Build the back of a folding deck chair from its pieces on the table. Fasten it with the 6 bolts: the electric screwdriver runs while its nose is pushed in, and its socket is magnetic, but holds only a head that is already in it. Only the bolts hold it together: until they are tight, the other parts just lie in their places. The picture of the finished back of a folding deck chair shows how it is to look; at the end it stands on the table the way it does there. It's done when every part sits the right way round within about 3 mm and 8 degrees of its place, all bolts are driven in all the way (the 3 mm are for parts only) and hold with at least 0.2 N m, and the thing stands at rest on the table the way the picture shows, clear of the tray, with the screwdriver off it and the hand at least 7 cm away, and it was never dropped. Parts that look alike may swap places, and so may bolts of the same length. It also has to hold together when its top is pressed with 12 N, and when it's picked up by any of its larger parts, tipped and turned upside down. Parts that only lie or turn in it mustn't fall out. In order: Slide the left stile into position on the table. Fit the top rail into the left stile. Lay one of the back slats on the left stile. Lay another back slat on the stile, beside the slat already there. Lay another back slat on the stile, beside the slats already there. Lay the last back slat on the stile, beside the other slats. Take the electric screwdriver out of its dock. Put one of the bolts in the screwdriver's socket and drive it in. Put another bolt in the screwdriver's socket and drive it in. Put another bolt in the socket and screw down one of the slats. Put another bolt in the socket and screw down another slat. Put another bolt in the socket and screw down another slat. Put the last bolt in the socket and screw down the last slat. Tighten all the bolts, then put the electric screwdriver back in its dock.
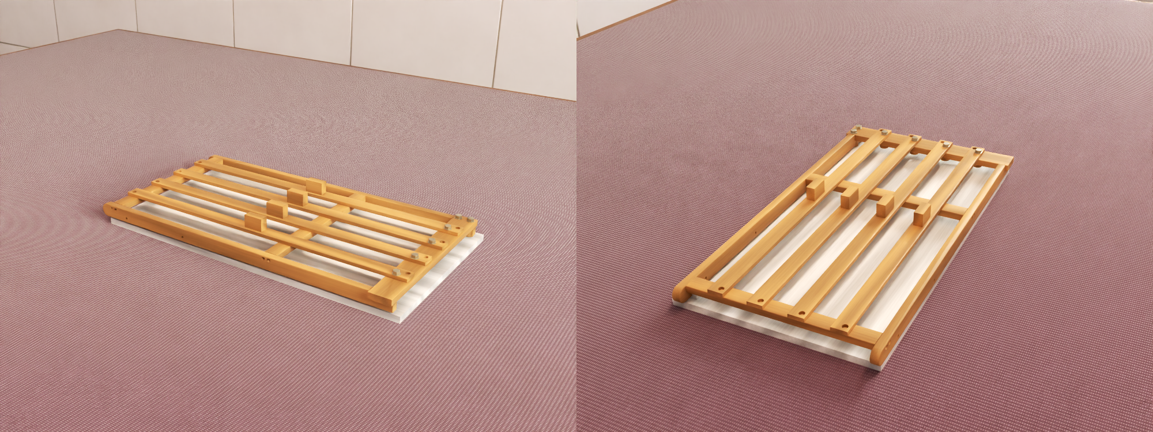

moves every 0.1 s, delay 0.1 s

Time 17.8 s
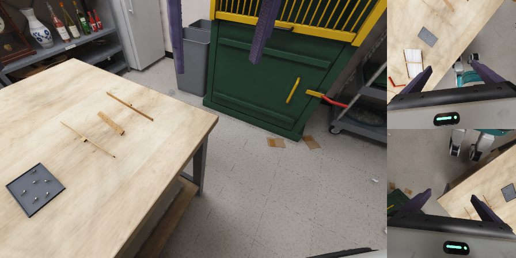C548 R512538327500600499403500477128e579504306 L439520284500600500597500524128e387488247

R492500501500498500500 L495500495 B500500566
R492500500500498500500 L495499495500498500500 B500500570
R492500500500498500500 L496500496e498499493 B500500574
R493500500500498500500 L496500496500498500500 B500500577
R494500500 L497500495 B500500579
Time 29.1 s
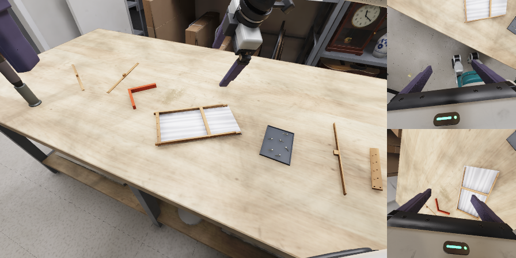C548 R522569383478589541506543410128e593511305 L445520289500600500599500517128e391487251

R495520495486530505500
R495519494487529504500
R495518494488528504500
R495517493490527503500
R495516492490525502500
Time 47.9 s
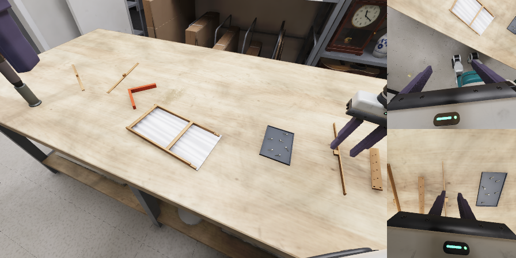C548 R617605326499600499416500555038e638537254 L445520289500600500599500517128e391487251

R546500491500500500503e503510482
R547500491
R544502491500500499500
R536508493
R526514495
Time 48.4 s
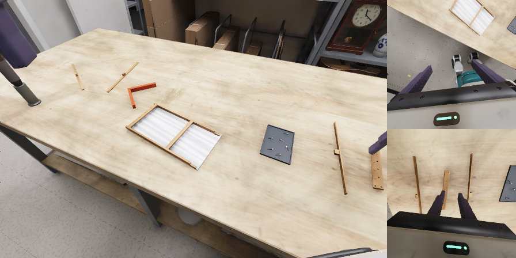C548 R640606321499600500416499555041e639539247 L445519289500600500599500517128e391487251

R517515496
R509512498
R503506499
hold
R500500500
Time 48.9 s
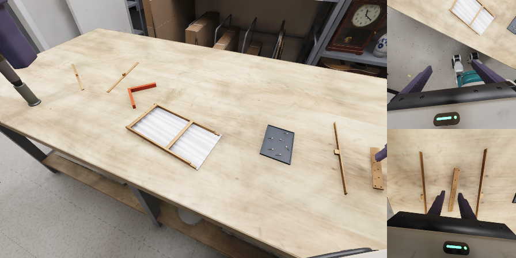C548 R645610320500600499416500555041e639539246 L445520289500600500599500517128e391487251

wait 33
R498502502
R495505504500500500496
R492508507
R490510509500500500495
R491510508500500500505
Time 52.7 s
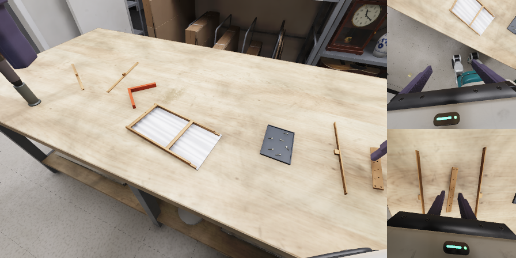C548 R643613322500600499416500555041e638539249 L445520289500600500599500517128e391487251

R494510505
R497507502
R500505500
R502503499
R503503498
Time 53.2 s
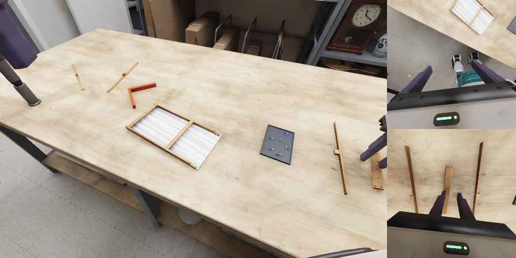C548 R641617324500600499416500555037e638538250 L445520289500600500599500517128e391487251

R503503498
R502502499
R501500499
R501499499
R502497499
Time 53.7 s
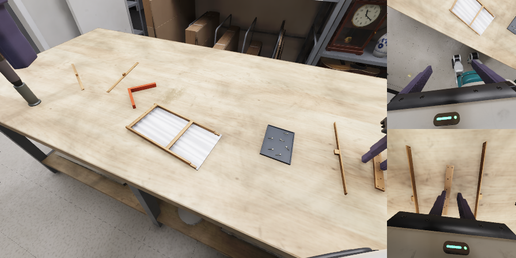C548 R642618323500600499416500555036e638538250 L445520289500600500599500517128e391487251

R504495498
R506494496
R507494495
R505496497
R503498499
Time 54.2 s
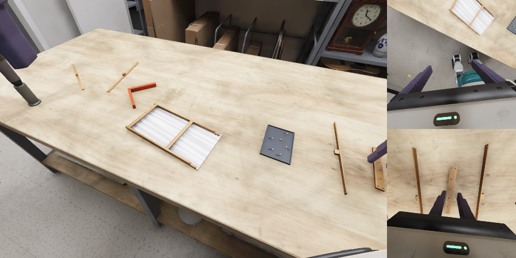C548 R644615321500600500416500555036e639539248 L445520289500600500599500517128e391487251

hold
R501499499
hold
R500500500
hold
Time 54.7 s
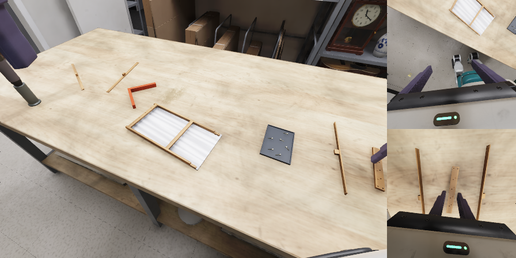C548 R645615321500600499416500555036e639539247 L445520289500600500599500517128e391487251

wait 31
R500502500
R499504500500499500503
R499506499
R499508499500500500497
R499509499
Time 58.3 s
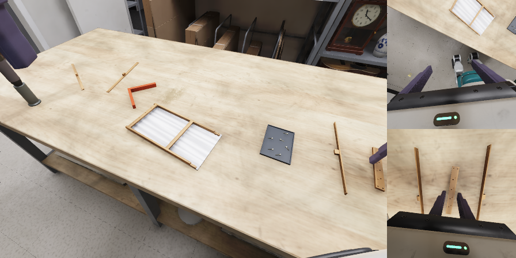C548 R645617321500600499416500554036e639539247 L445520289500600500599500517128e391487251

R499508499
R499506500
R500504500
hold
hold
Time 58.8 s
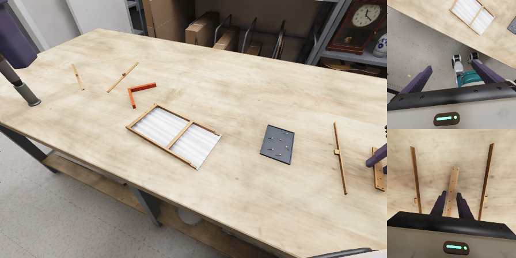C548 R645620321500600499416500554033e639539248 L445520289500600500599500517128e391487251

R500500500500500500467
hold
hold
hold
R500499500
R500495500
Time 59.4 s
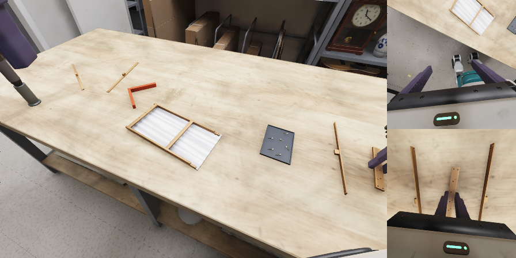C548 R645620321500600499416500554020e639539248 L445520289500600500599500517128e391487251

R500490500
R500482500
R500476500
R500475500
R500478500
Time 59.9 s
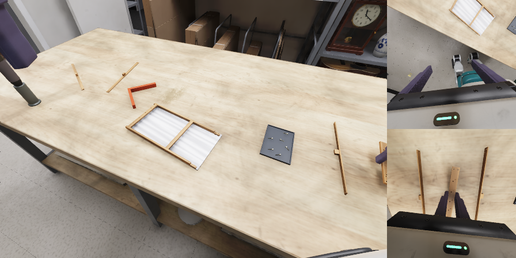C548 R645610321500600500416500554020e639539246 L445520289500600500599500517128e391487251

R500484500
R500491500
R500496500
hold
hold
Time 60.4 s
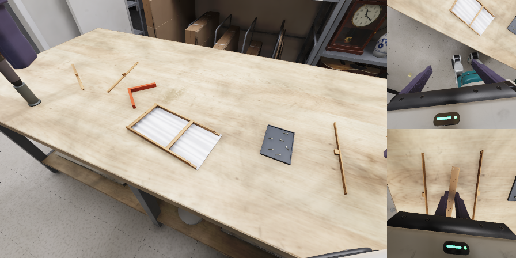C548 R645605320500600499416500554020e639539246 L445520289500600500599500517128e391487251

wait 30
R499498500
R491490501500498500500
R480483503500493500500
R466487505500482500500
R456495506500471500500
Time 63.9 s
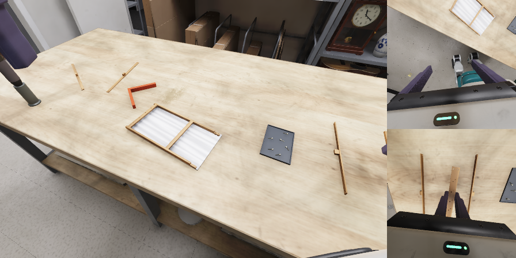C548 R636600322500600500410500543020e639538247 L445520289500600500599500517128e391487251

R451500506499466500500
R451500506499465501500
R451499506500465501500
R451499506500465501500
R451499506500465501500
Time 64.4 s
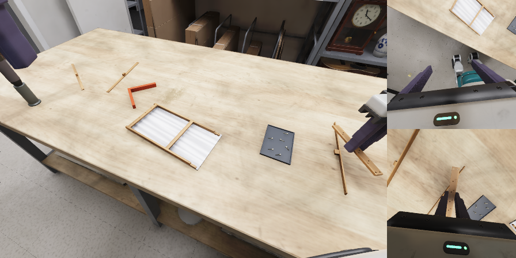C548 R609600325501600499402501478020e637536256 L445520289500600500599500517128e391487251

R451500506500465501500
R450500506500464501500e490489528
R450500506500464501500
R451500506500465500500
R451501505500465500500e483490533
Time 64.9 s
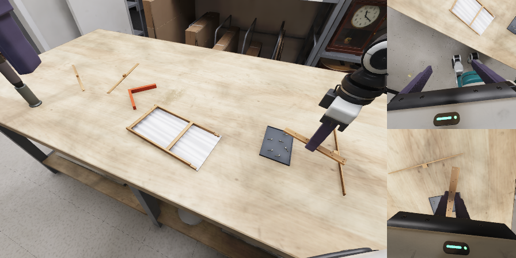C548 R582601329501600499438500421020e631532273 L445521289500600500599500517128e390488251

R452500506500465501500 Le502503500
R452499507500465501500e477490533
R451500506500465501500
R451499506500465501500
R451501505500465501500e468493531
